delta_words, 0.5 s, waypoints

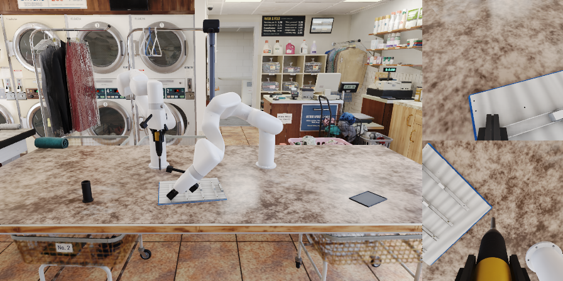R -272 380 1420, 2 100 0, -82 1 57, 35. L -179 587 1185, -70 71 8, 11 0 99, 0. Camera 627, 0 27 96, 100 0 0

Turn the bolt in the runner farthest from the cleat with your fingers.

R up 1 close 35 L up 4 away 1 ccw 8 open 12
